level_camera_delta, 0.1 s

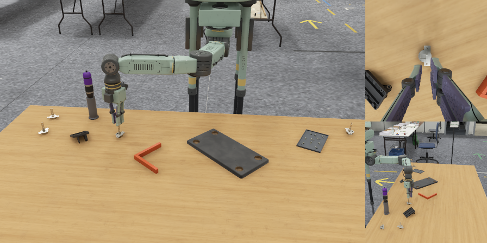R -283 703 1248, 0 100 -1, 90 0 -44, 15. Base. Camera 788, 0 50 87, 100 1 0

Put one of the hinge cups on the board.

R500511501
